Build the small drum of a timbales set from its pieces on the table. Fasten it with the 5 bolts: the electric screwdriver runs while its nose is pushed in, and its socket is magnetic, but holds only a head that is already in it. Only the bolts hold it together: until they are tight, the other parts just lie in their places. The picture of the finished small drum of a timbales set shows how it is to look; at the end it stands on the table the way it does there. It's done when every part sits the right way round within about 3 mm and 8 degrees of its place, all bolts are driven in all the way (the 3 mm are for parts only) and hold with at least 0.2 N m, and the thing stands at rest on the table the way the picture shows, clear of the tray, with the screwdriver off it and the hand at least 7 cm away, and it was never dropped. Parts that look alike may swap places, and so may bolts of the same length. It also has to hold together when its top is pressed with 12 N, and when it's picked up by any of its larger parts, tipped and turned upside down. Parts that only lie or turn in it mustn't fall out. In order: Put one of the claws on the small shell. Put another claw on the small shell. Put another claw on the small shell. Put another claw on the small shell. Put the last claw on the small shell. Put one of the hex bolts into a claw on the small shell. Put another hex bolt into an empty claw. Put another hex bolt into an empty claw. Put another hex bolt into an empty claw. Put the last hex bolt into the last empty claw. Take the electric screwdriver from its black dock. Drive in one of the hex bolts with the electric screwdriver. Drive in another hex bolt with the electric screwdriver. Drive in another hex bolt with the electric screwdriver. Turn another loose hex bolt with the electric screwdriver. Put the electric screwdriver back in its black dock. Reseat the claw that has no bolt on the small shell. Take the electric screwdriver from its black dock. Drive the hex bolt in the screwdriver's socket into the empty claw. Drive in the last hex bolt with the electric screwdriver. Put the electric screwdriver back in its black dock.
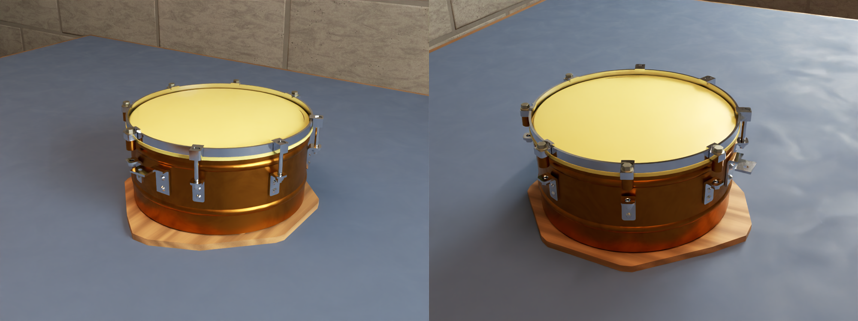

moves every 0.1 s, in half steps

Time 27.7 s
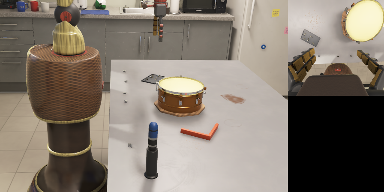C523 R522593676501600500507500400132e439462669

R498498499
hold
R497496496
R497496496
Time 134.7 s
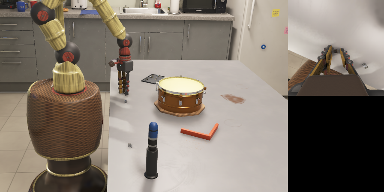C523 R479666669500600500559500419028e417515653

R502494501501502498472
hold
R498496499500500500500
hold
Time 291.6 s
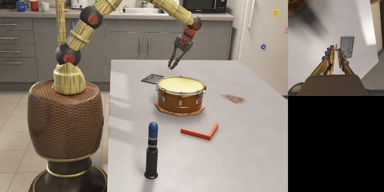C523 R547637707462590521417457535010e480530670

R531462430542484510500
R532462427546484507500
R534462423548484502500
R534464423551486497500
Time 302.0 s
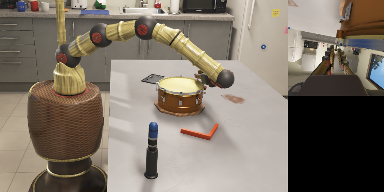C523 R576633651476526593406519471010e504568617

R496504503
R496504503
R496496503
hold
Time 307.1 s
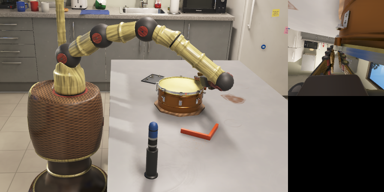C523 R575636650476526593406519471010e505569617

hold
hold
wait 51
R496496503500500500514
hold
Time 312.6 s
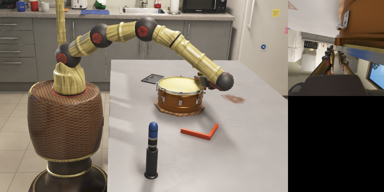C523 R575636650476526594406519471010e505569617

hold
hold
hold
hold
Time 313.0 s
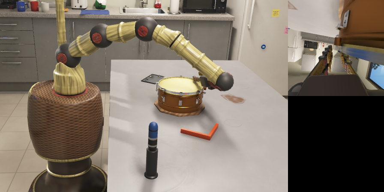C523 R575636650476526594406519471025e505569617

R497498501498500499497
R499486493
R503470481
R503452477496502504500
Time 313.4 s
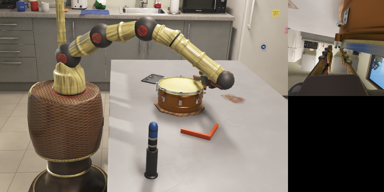C523 R576634648476527593406519470024e504569616

R497438483488502514500
R483434507478500525500
R469448536467500535500
R459464555459502537500
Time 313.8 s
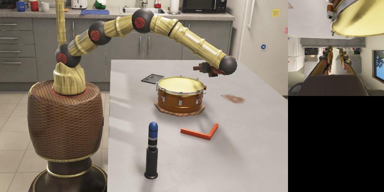C523 R573622649472536589405498470022e500558619

R453478562456504538500
R450492560456506534500
R448504559455508531500
R447508561457508528500
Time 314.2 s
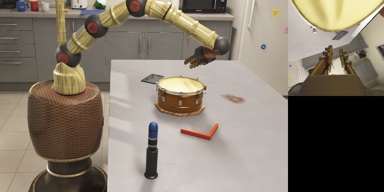C523 R563620663464555576408465482022e493543631

R450508564457508523500
R449514566457508519500
R448520568457510514500
R445526569458512512500
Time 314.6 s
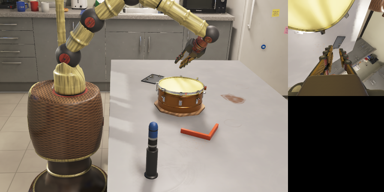C523 R552625677459570558414449502022e485533644

R445526569460512509500
R445530569462512505500
R446528567463512502500
R445528564465512498500
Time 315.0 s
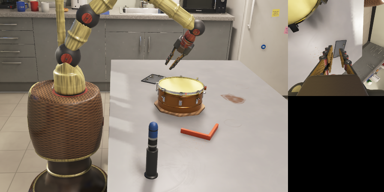C523 R541632693460583540418448525022e476525656

R444530562467514495500
R446534562468514493500
R452534565471514490500
R453540566475514487500
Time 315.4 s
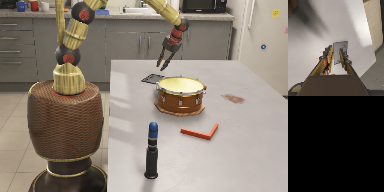C523 R529640708468592522420461545022e466521667

R452544563478514487500
R451546563480514486500
R448548563482514482500
R452546559487514482500
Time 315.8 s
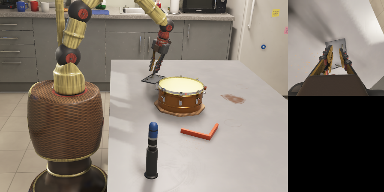C523 R519651722480597510422478559022e459519677

R461538552492510485500
R474530534497506492500
R485524517
R493514505
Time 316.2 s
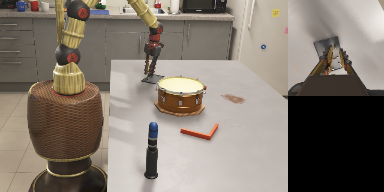C523 R513659730487599506424486563022e457520682

R496504500500500500500
hold
hold
hold
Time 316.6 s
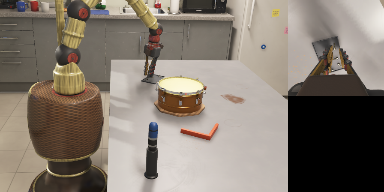C523 R513660731487599506424486563022e457521683

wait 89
R498496499500500500494
R501500498501494498500
R501506498501490498500
R501508498500488500505
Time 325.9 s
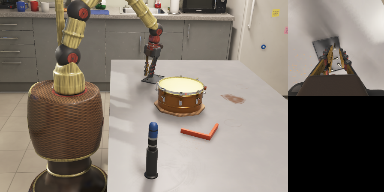C523 R513661731487599506422486560019e457521683

R501506498500488500500
R501506498500492500500
R499506497
R498506499
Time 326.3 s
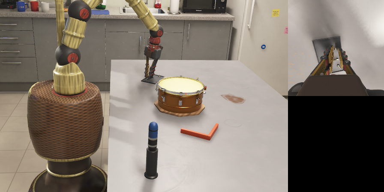C523 R513663731487599505418486556017e459523684

R500506500
hold
R499498497
hold
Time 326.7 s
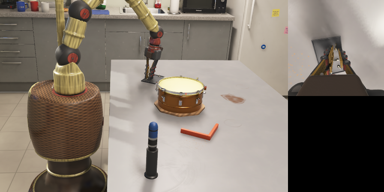C523 R513664731487599505418486556017e460523685

hold
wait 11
R497496496
R497500496
hold
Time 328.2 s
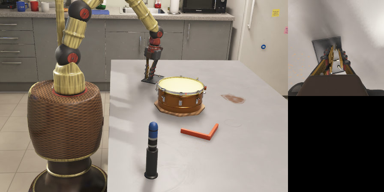C523 R513664731487599505418486556017e460523684

hold
hold
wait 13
R496496498502500501483
hold
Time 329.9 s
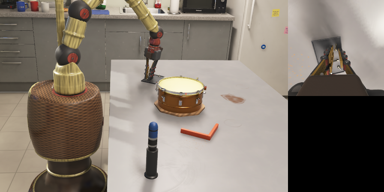C523 R513665731486599506418485556017e460523684

hold
hold
hold
hold
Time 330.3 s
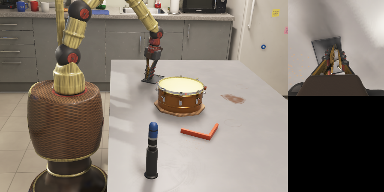C523 R513665731486599506418485556011e460523684

hold
hold
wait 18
R500488496
R504470491
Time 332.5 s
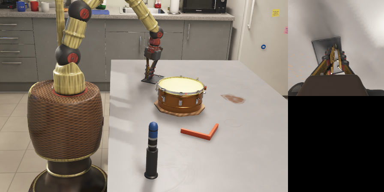C523 R513664730486599506418485556011e459523684

R515454474502500501500
R530446450504500506500
R543442432508498511500
R548442426512498515500
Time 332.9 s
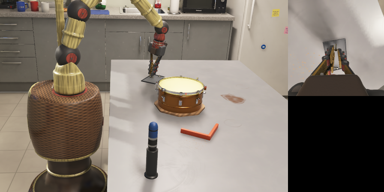C523 R519654721483598509419480555011e459520677

R547444425517498515500
R545448424520496514500
R546450427522496513500
R547450429525496513500
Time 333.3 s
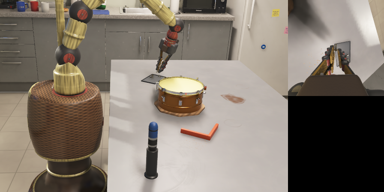C523 R530642705472593523420464549011e465520666

R547454429529496510500
R547456425531498505500
R548456421533498501500
R549456420534496499500
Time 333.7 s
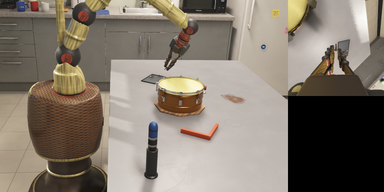C523 R541632689468585542421451537011e472523654

R551460421538496497500
R552466423538498492500
R549470424538500488500
R545470424539500484500
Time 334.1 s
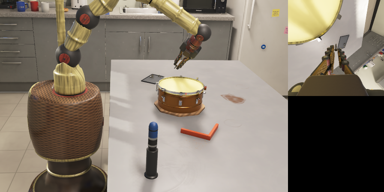C523 R552625672471572563417448521011e479529641

R544472426539500480500
R550474427539502475500
R552478428537502471500
R549484429536504469500
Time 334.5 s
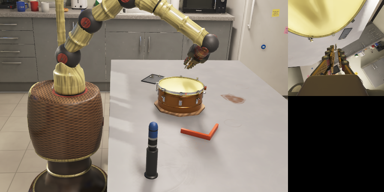C523 R563619655482555581409459508011e485537627

R547492429535506466500
R548500428535506462500
R547512429532508458500
R544524435529510456500
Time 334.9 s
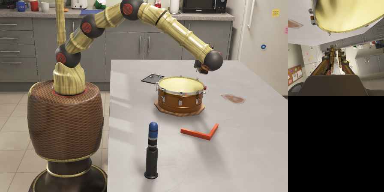C523 R574619639498536593401485504011e490548613

R537532445522508462500
R529538456514508471500
R521540472509506482500
R509538487
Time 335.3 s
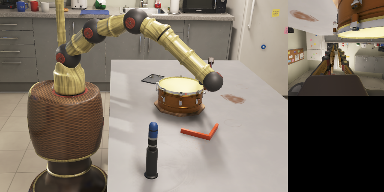C523 R580627628510523597401506508011e493560605

R502528496
R499510502
hold
hold
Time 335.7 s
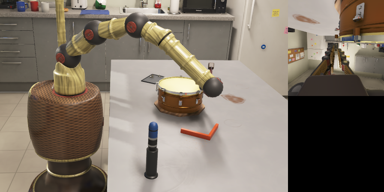C523 R581631627510523597401507509011e494563604

hold
hold
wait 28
R496500503
R497506505
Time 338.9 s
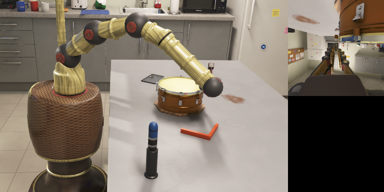C523 R581631627510523597401506509011e495563604

R498508508499500502500
R497504505
hold
hold
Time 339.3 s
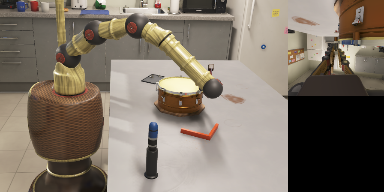C523 R581633628510523597401506509011e495563604

hold
hold
R499498502
R501498503
R499500502
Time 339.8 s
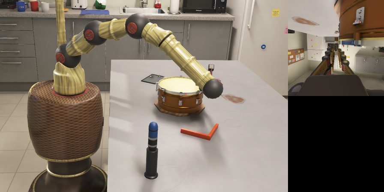C523 R581633628510523597401506509011e495564604

R498502504
R496502503
R496504503
R497496501
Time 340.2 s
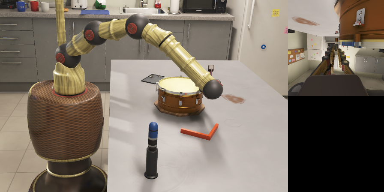C523 R581634628510523597401506509011e495564604

hold
hold
R498496504
hold
hold
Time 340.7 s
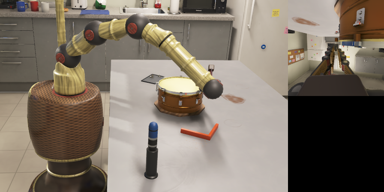C523 R581634628510523597401506509011e495564604

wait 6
R496496503
R495494502
hold
R496498503
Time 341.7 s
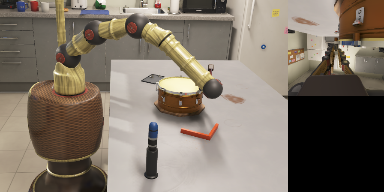C523 R581633628510523597401506509011e495564604

R496504503
R497506501
R497506501
R499504502
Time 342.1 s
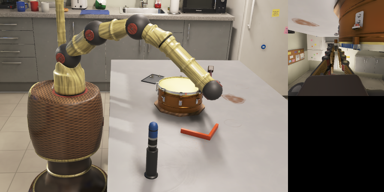C523 R581635628510523597401506509011e495565604

R498506504
R498506504
R498504504
R499500502
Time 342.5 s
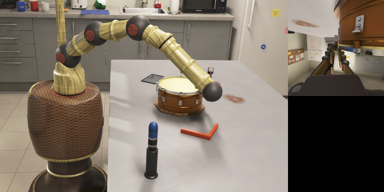C523 R581637628510523597401506509011e496566603

R497496501
hold
hold
hold
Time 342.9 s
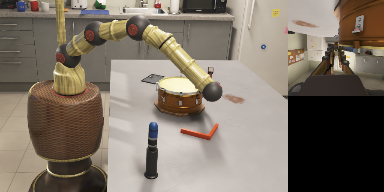C523 R581637628510523597401506509011e496566603

hold
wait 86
R498496504500500500514
hold
R497496501
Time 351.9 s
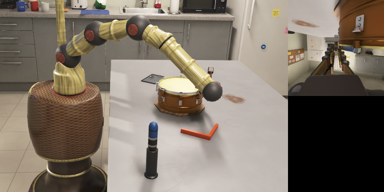C523 R581636628510523597401505509011e496565604

hold
hold
hold
R498492499500500500497
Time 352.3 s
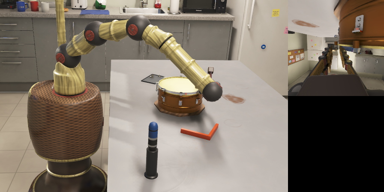C523 R581636628510523597401505509025e496566603

R496478487
R491460478498500499500
R481438484493496501507
R470428505486488502500
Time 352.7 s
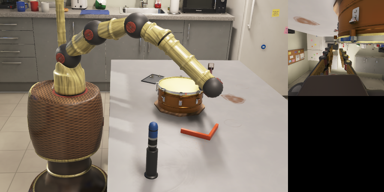C523 R579629624509525596400505508021e493561603

R460438540476482504500
R454458569470478503500
R452476583469476500500
R452492583470474498500
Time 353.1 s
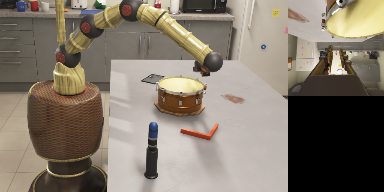C523 R570620637495544590400504493022e488545614

R451504585472474497500
R449510588473476495500
R446510589472476493500
R446510585473474491500
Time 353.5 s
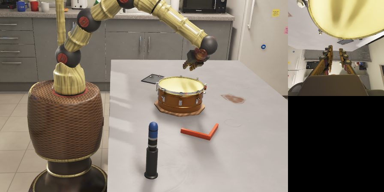C523 R560622656482561577403504474022e482534629

R447514583476474490500
R452520581477476488500
R454522582478476487500
R452524581479474487500
